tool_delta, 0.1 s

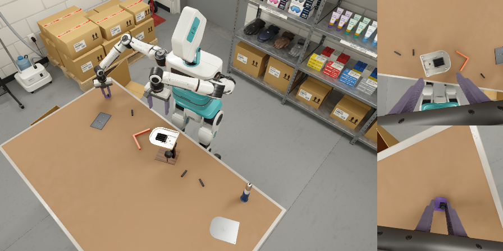R -642 1591 1538, 1 100 0, 96 -1 26, 28. L -163 1147 1007, -4 100 5, -91 -5 42, 88. Base. Camera 1615, 0 79 61, 100 0 0

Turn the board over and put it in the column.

R487505480497495506490 L504513521489494474460 B500500500
